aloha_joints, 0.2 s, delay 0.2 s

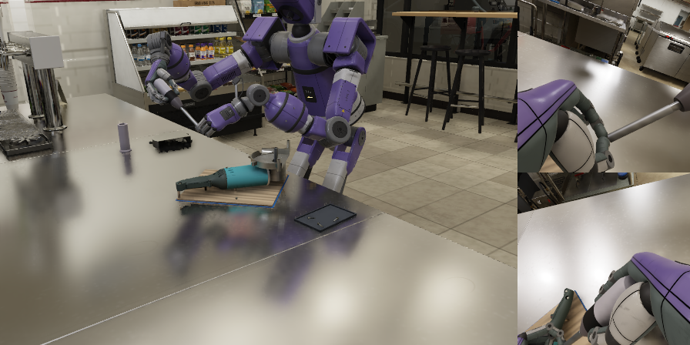R joints 81 35 -14 94 65 -98 70, 591 -185 273, -7 78 -63, 85 -29 -45, 29, tips 14 24 124, 23 67 126, 5 68 125, -10 43 55. L joints 62 12 -34 106 25 -66 72, 574 -72 166, 11 -77 -63, -99 -15 2, 0, tips 18 -39 106, 19 -51 108, 7 -45 63, -10 -43 56. Torso joints 384. Base. Camera 1621 1036 572, -72 -60 -34, -63 78 -2
[1.083, 0.201, -0.599, 1.854, 0.433, -1.146, 1.252, 0.00, 0.018, -0.039, 0.106, 0.019, -0.051, 0.108, 0.007, -0.045, 0.063, -0.010, -0.043, 0.056, 1.414, 0.608, -0.243, 1.634, 1.128, -1.707, 1.227, 0.30, 0.014, 0.024, 0.124, 0.023, 0.067, 0.126, 0.005, 0.068, 0.125, -0.010, 0.043, 0.055, 0.384, 0.000, 0.000, 0.000]

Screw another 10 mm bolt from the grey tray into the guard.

[1.088, 0.196, -0.601, 1.856, 0.430, -1.147, 1.255, 0.00, 0.018, -0.045, 0.104, 0.022, -0.041, 0.099, 0.006, -0.045, 0.065, -0.010, -0.042, 0.058, 1.417, 0.608, -0.244, 1.628, 1.132, -1.710, 1.223, 0.15, 0.019, 0.053, 0.115, 0.021, 0.051, 0.120, 0.005, 0.054, 0.120, -0.010, 0.043, 0.055, 0.384, 0.000, 0.000, 0.000]
